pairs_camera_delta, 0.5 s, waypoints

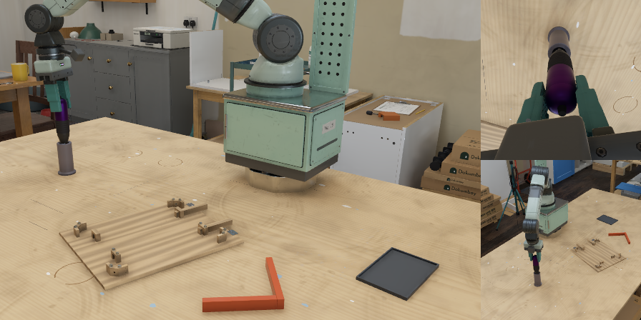R -478 -145 1293, 7 95 30, 22 -31 92, 34. Camera 485, 2 -95 -33

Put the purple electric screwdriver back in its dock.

position x=+0 y=+4 z=+1 grip=-34
